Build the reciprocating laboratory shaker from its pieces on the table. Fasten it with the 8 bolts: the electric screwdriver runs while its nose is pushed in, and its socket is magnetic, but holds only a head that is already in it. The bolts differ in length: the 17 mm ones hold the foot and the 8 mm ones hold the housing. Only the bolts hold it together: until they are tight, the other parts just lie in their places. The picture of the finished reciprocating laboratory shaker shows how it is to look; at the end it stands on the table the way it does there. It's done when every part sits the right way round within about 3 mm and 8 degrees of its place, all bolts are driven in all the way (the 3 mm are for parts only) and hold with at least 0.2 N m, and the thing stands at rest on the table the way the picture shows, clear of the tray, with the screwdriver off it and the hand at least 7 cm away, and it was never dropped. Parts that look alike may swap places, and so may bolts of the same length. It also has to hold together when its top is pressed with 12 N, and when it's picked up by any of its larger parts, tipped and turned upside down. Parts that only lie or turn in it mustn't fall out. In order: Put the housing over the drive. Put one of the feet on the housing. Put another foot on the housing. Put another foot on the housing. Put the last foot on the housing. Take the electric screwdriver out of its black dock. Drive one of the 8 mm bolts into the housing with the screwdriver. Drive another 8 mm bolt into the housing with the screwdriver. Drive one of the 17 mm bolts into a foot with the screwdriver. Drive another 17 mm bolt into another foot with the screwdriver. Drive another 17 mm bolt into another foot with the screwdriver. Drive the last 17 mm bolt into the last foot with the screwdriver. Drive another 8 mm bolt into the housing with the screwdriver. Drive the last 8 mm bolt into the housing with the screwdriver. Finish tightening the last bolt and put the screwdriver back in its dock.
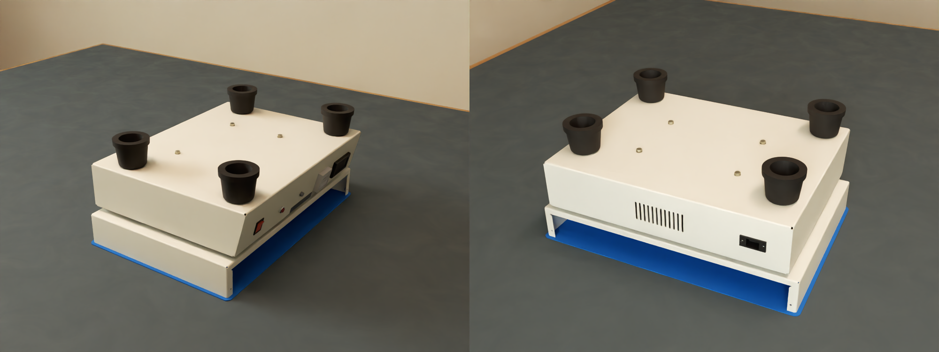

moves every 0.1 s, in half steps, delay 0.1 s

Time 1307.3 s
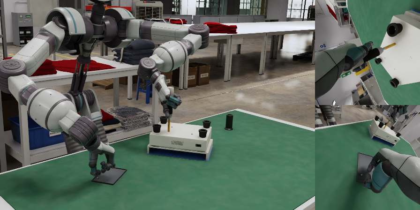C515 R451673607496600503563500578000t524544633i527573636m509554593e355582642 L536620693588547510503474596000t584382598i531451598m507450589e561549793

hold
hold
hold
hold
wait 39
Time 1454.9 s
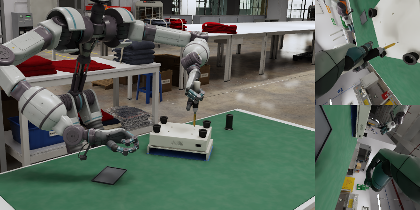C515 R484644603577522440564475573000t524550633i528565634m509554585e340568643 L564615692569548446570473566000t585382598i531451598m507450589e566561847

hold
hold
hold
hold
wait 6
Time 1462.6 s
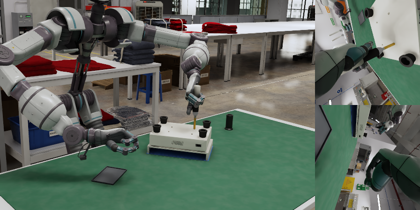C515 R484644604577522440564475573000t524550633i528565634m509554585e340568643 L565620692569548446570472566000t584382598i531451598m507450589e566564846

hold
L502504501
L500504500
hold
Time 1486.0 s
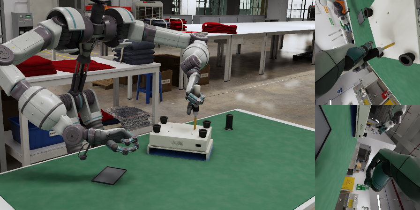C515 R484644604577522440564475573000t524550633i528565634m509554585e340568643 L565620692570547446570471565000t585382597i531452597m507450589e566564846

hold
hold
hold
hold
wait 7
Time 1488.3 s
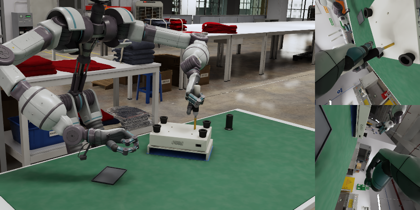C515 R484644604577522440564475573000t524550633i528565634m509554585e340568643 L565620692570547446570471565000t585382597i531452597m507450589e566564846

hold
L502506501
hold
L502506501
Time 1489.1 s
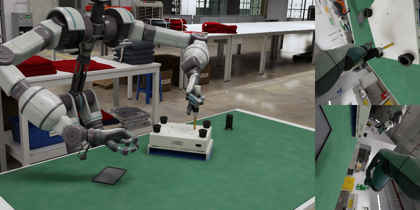C515 R484644604577522440564475573000t524550633i528565634m509554585e340568643 L565620693570548447570471565000t584382597i531452597m507450589e566564846

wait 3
L500504500
hold
hold
L503506499
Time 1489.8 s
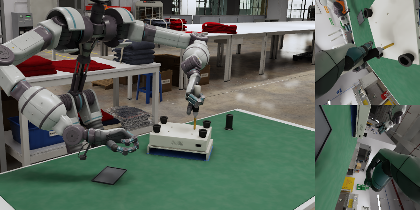C515 R484644604577522440564475573000t524550633i528565634m509554585e340568643 L565620693570548447570471565000t584382597i531452597m507450589e566564846

hold
hold
hold
hold
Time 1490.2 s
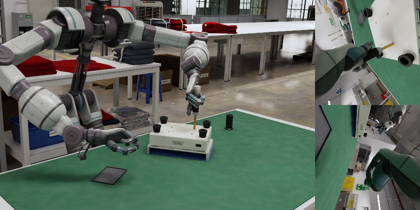C515 R484644604577522440564475573000t524550633i528565634m509554585e340568643 L565621692570548447570471565000t584382597i531452597m507450589e566564846

L502506501
L500504500
L500500500
L500494500499500497500e502494501
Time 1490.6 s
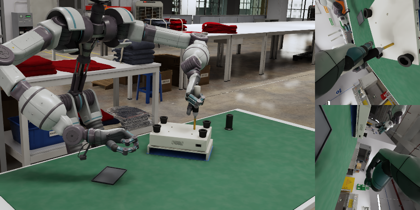C515 R484644604577522440564475573000t524550633i528565634m509554585e340568643 L565621693570548447570471565000t585382597i531452597m507450589e566564846

L502494501
L500492500500500500500
L500492500
hold
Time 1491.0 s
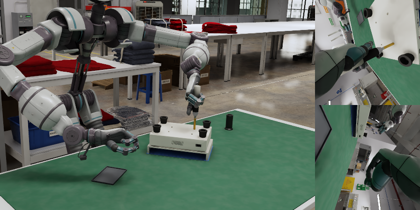C515 R484644603577522440564475573000t524550633i528565634m509554585e339568643 L565619693570547447570471565000t585382597i531452597m507450589e566563846

hold
hold
hold
hold
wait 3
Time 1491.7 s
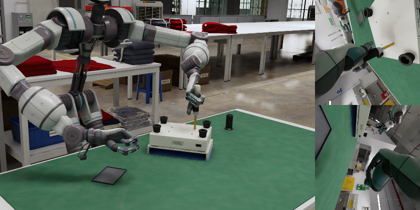C515 R484644604577522440564475573000t524550633i528565634m509554585e339568643 L565620692570547447570471565000t585382597i531452597m507450589e566563846

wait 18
L500500500
L500502500
L500504500
L500506500503500499500
hold
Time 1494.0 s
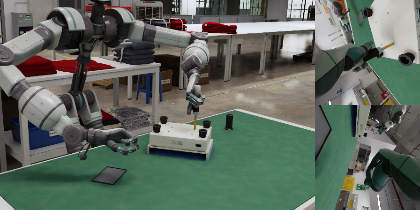C515 R484644604577522440564475573000t524550633i528565634m509554585e339568643 L565620692570547447570470565000t584382597i531452597m507450589e566563845

L500506500
hold
hold
L500504500
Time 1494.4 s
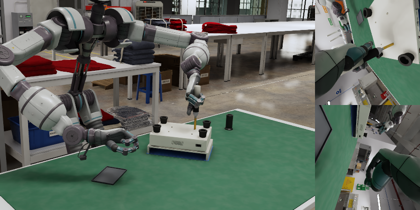C515 R484644604577522440564475573000t524550633i528565634m509554585e339568643 L565620692570548447570470565000t584382597i531452597m507450589e566563845

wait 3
L502504501498500499500
hold
L501506503
hold
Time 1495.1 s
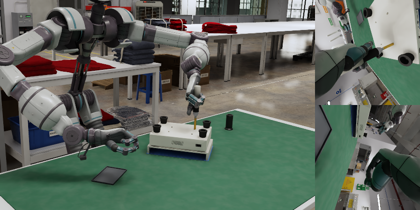C515 R484644604577522440564475573000t524550633i528565634m509554585e339568643 L565620692570548447570470565000t584382597i531452597m507450589e566563845

hold
hold
hold
hold
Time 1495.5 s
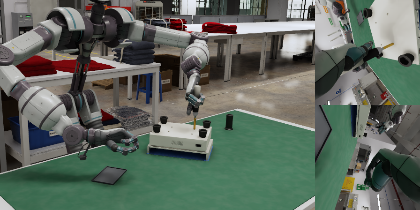C515 R484644604577522440564475573000t524550633i528565634m509554585e339568643 L565621693570548447570470565000t584382597i531452597m507450589e566563845

hold
hold
hold
L503504499
hold
hold
L503504499
hold
hold
L502504501
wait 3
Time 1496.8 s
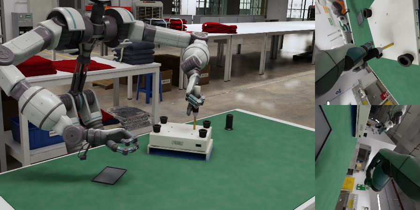C515 R484644604577522440564475573000t524550633i528565634m509554585e339568643 L565621692570548447570470565000t584382597i531452597m507450589e566563845

hold
L503506499
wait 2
L500504500
L500500500
L500498500
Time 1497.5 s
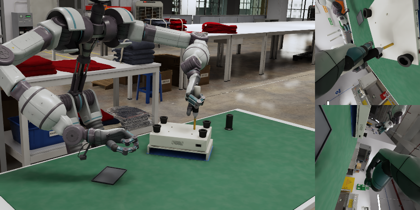C515 R484644604577522440564475573000t524550633i528565634m509554585e339568643 L565621692570548447570470565000t584382597i531452597m507450589e566563845

L502494501500500500500
L500494500
L500494500
hold
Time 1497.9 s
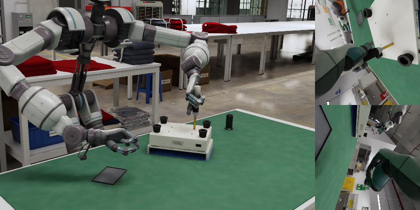C515 R484644603577522440564475573000t524550633i528565634m509554585e339568643 L565621692570548447570470565000t585382597i531452597m507450589e566563845

hold
hold
hold
hold
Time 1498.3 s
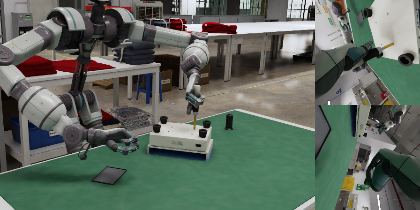C515 R484644604577522440564475573000t524550633i528565634m509554585e339568643 L565620693570548447570470565000t585382597i531452597m507450589e566563845

hold
hold
hold
hold
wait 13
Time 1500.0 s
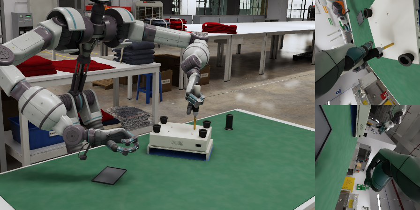C515 R484644604577522440564475573000t524550633i528565634m509554585e339568643 L565620693570548447570470565000t585382597i531452597m507450589e566563845

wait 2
L499498502500500500500
hold
L500500500
L500502500
L500504500501500498500
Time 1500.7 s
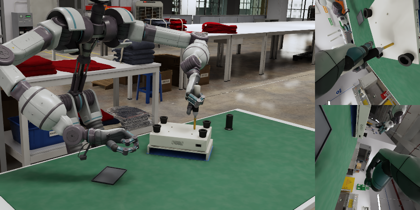C515 R484644604577522440564475573000t524550633i528565634m509554585e339568643 L565620693570548447570470565000t585382597i531452597m507450589e566563845

L500506500
hold
hold
hold
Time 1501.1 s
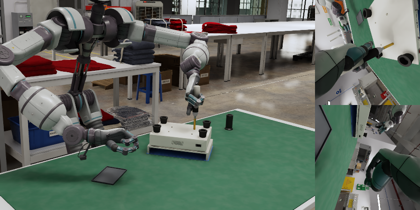C515 R484644604577522440564475573000t524550633i528565634m509554585e339568643 L565621693570548447570469565000t585382597i531452597m507450589e566564845

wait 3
L503502499
L503504499
hold
L502504501499500497500
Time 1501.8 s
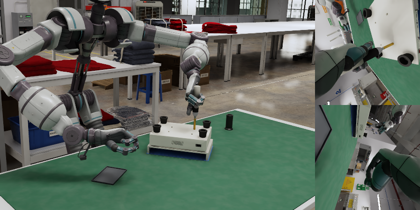C515 R484644604577522440564475573000t524550633i528565634m509554585e339568643 L565621693570548447570469565000t584382597i531452597m507450589e566563845

hold
hold
L503504499
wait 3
L503504499
hold
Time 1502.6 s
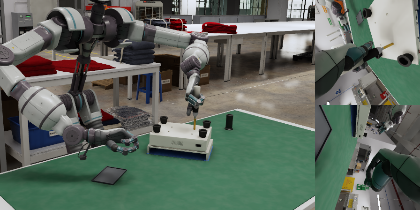C515 R484644604577522440564475573000t524550633i528565634m509554585e339568643 L565621693570548448570469565000t584382597i531452597m507450589e566563845

hold
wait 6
L500504500
hold
hold
